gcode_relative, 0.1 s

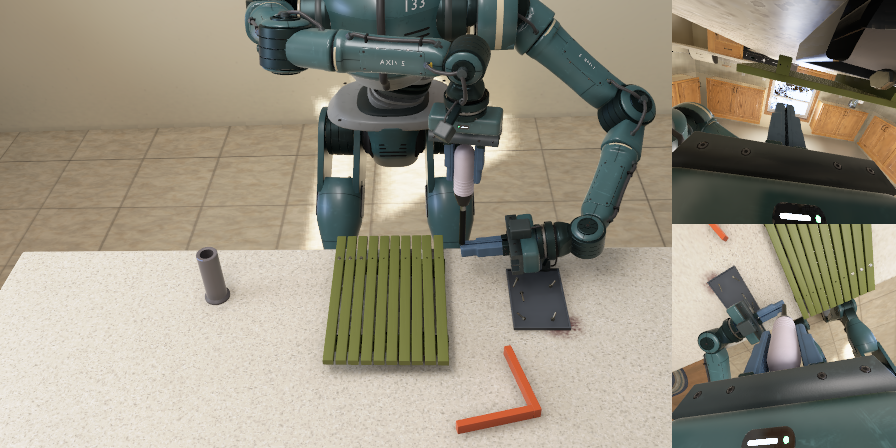R 419 147 237, 0 0 -100, -19 -98 0, 34. L 418 157 68, 3 -99 -11, 100 3 0, 1. Base. Camera 1444 103 988, -76 -13 -64, -10 99 -9

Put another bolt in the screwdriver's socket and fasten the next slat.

T1 G91 G1 X-1.1 Y0.3 Z-0.1 A0.3 B-0.1 C10.8 S0.4
T2 G91 G1 X0.0 Y0.0 Z0.0 A0.0 B0.0 C0.0 S0.0
